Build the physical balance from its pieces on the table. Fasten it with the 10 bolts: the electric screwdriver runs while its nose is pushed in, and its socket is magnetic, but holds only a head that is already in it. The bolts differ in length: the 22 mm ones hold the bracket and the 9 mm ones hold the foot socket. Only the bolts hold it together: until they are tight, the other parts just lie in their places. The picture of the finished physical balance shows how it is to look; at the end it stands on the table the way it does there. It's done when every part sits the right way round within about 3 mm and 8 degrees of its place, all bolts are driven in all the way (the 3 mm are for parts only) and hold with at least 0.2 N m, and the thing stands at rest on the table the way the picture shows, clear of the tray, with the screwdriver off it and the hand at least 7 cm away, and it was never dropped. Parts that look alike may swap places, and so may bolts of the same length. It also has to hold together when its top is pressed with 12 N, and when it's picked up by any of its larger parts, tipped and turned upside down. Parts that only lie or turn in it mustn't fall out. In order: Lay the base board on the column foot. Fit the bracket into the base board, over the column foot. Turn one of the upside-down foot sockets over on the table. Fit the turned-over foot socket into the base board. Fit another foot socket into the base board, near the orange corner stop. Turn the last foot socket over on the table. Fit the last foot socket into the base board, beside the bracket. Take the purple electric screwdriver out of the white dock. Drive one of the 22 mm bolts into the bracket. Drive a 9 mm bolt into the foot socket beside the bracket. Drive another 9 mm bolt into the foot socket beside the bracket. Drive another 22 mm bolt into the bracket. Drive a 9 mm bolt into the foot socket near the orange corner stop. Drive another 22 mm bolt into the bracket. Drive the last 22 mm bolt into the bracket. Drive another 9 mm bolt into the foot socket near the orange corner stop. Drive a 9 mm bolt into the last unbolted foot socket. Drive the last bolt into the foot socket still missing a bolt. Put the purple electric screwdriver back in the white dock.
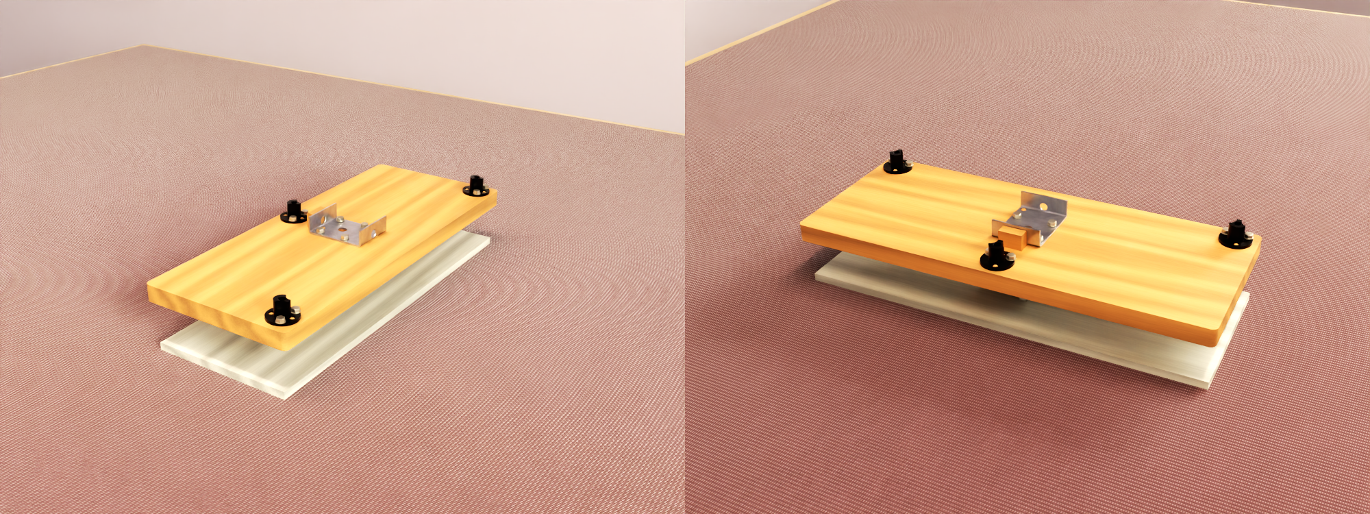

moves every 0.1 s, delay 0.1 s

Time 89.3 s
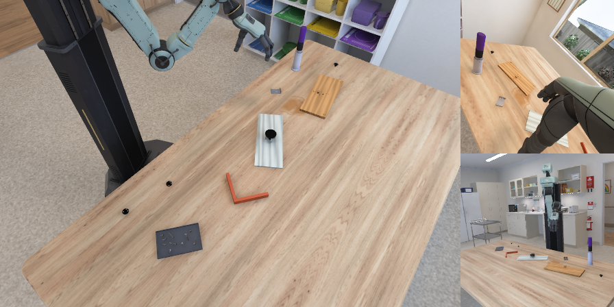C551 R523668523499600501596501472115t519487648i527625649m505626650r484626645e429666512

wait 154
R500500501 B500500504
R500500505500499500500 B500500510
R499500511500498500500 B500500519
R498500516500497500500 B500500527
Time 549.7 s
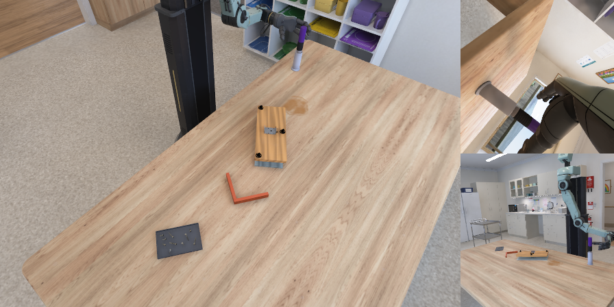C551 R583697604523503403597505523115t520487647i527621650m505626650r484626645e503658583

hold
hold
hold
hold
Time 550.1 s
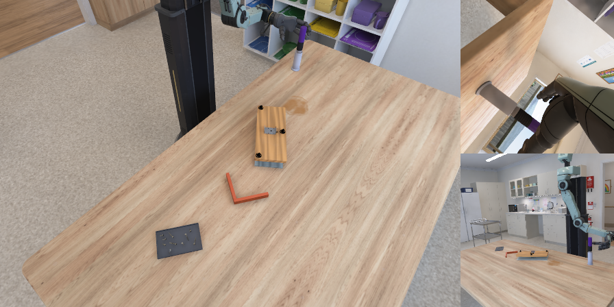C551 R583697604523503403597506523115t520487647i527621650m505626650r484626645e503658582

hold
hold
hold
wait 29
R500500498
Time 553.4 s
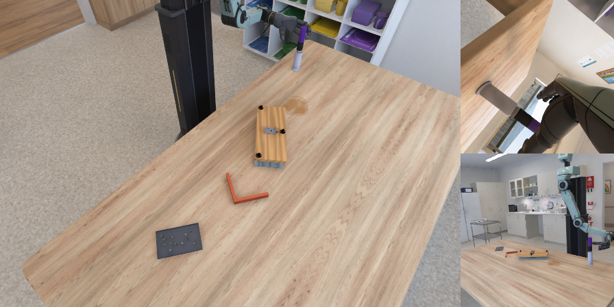C551 R583697604523503403597506523115t520487647i527621650m505626650r484626645e503658582

R502501489
R505502479
R506502474
R506502473
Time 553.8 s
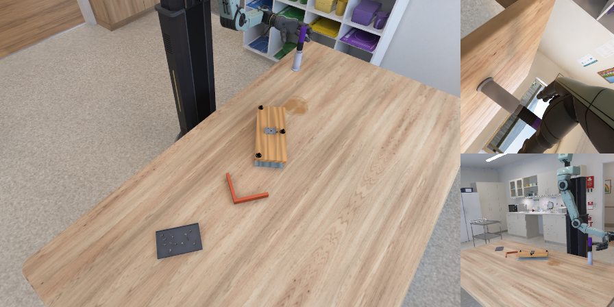C551 R585698596523503403597506523115t520487647i527621650m505626650r484626645e501660576

R506502473
R506501473
R506501471
R506501469
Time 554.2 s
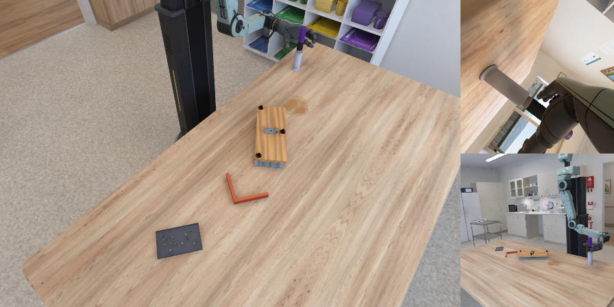C551 R588698584523504403597506523115t520487647i527621650m505626650r484626645e498663567

R506501471
R506501475
R504500482
R502500488
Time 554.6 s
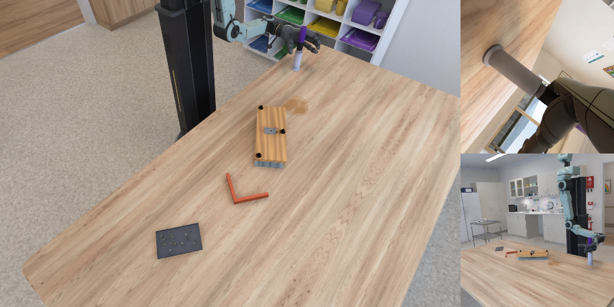C551 R591699573523504403597506523115t520487647i527621650m505626650r484626645e495664561

R501500493
R500500497
hold
hold
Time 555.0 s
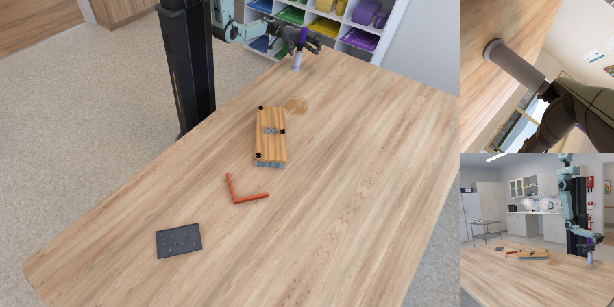C551 R591699572523504403597505523115t520487647i527621650m505626650r484626645e494664560

hold
Ri500503499
Rt504511503i500481502m500490500r500498501
Rt512532504i500441487m501456491r500477500
Rt518563494i499427453m501427458r502429477
Rt517571480i500456429m501438434r503422440
Rt510553477i499488446m501470445r501452432
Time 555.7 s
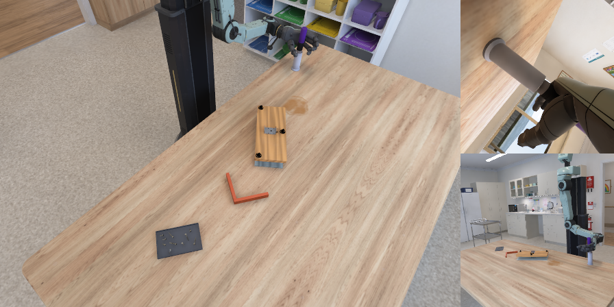C551 R591699572523504403597505523004t535533649i527550620m506563624r486573635e494664560

Rt507528481i500503476m500496471r501487455
Rt502512490i500503490m500500489
Rt501508493i500503491m500500492r501500494
Rt500505494i500503491m500501492r501501494
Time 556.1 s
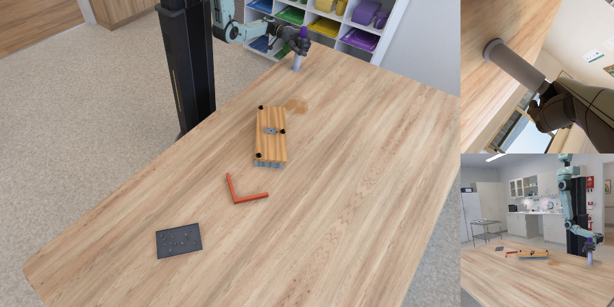C551 R591699572523504403597505523000t543571628i527549582m507547582r486543578e494664560

R500498498t500503497i501504492r501501494
R500492498499499500500t500503497i501504491m500502494r500502494
R500485498m501503494r500502494
R500479499t500503498i501505492r500503494
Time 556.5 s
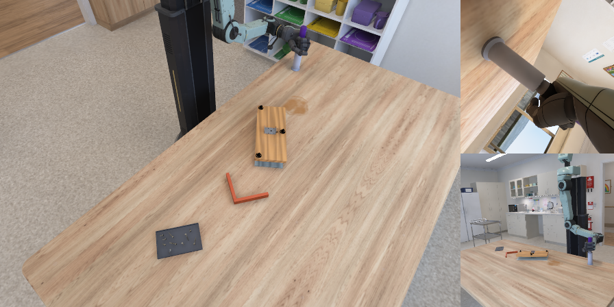C551 R591697571523503403597505524000t544574624i527548580m507546579r487542573e493664559

R500474500i501506492m501504494r500504495
R499469501i501507492m500504495
R499465501r499505495
R500465500t500503499i501507491r499506495
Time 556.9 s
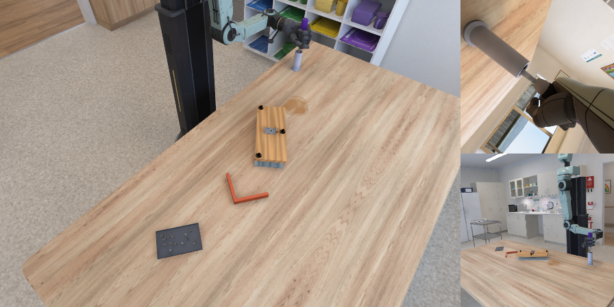C551 R591685571524503403597506524000t544574624i527548579m507546578r487542572e491664557

R501467499i501508491m500505496
R501467499r499507495
R500472500t499503498i501509491m500505495
R500485500m500506495
